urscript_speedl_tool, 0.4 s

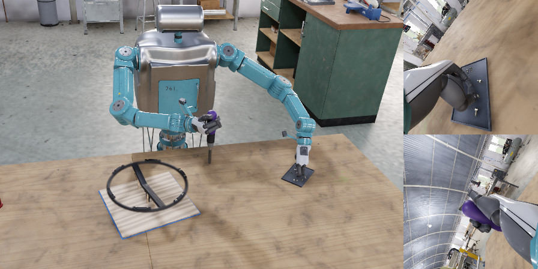R 122 712 1286, 91 -42 -1, -1 2 -100, 0, tips 65 96 78, 21 30 78, 5 27 64. L 481 1094 1485, 0 100 3, 5 -3 100, 0, tips 18 -41 105, 19 -54 107, 6 -45 62. Base. Camera 1093, 3 52 85, 100 -5 0

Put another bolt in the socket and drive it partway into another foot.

speedl(in_tool([0.000, 0.000, 0.000, 0.00, 0.00, 0.00]), a=5) # right
rq_move(255) # right
set_thumb([0.000, 0.000, 0.000]) # right
set_index([0.000, 0.000, 0.000]) # right
set_middle([0.000, 0.000, 0.000]) # right
speedl(in_tool([0.020, -0.008, -0.094, 0.03, -0.10, 0.04]), a=5) # left
rq_move(255) # left
set_thumb([0.000, 0.000, 0.000]) # left
set_index([0.000, 0.003, 0.000]) # left
set_middle([0.000, 0.000, 0.000]) # left
set_base([0.000, 0.000, 0.000])
